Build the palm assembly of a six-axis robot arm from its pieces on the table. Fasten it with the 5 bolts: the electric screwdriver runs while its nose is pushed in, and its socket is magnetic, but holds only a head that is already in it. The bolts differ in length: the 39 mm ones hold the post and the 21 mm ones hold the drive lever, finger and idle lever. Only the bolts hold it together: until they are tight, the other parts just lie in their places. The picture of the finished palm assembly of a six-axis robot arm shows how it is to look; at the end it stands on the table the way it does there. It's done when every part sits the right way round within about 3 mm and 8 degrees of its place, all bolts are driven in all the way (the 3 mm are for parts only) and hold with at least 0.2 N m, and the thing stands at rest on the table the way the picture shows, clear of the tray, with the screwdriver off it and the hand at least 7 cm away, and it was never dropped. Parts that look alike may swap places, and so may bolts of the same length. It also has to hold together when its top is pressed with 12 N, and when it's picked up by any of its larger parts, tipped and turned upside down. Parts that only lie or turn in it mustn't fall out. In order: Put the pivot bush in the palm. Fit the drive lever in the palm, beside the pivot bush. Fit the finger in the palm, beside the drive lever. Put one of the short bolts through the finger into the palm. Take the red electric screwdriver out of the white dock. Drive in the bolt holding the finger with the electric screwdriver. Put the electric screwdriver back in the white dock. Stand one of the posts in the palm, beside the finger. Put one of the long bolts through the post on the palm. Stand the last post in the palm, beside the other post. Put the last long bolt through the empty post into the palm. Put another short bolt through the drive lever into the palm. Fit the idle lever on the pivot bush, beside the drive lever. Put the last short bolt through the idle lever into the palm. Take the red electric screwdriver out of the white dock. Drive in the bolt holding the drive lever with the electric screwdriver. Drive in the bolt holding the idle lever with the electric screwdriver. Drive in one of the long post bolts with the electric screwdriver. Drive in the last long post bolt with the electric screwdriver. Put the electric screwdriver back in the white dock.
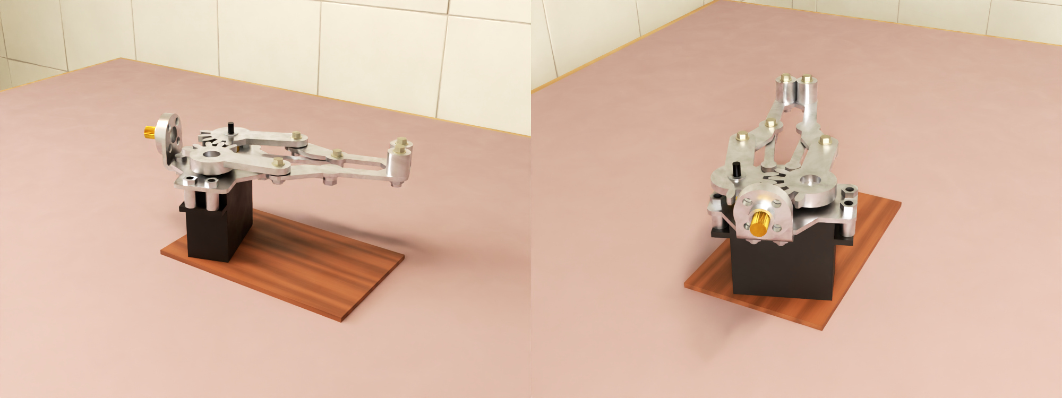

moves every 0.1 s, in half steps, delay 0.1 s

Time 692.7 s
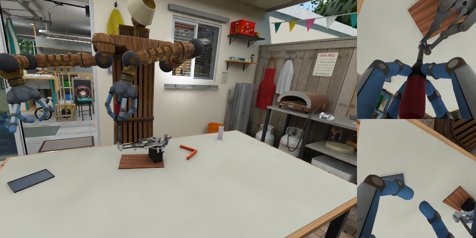C516 R329570460524597509596475509021t500480663i646500658m500521663r354500657e262501545 L429558466481597488590522538031t500526676i523498676m498475676r474501677e523464535

L501434504t500478487
L500464506
Lm501529482
hold
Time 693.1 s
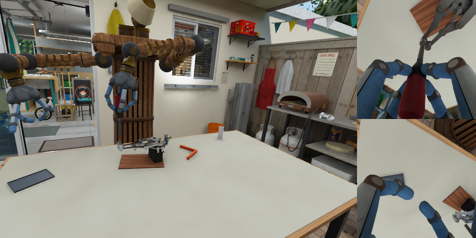C516 R329570460524597509596475509021t500480663i646500658m500521663r354500657e262501545 L428548466481597489590522538031t500526676i524499676m498475676r474501677e523458536

hold
hold
hold
Li471502481
hold
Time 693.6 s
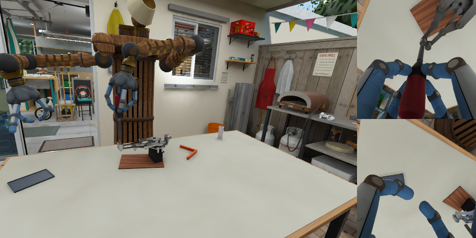C516 R329570460524597509596475509021t500480663i646500658m500521663r354500657e262501545 L428548466481597489590522538031t500526676i524499676m498475676r474501677e523459536

hold
Lr530498481
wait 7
Li471501481
hold
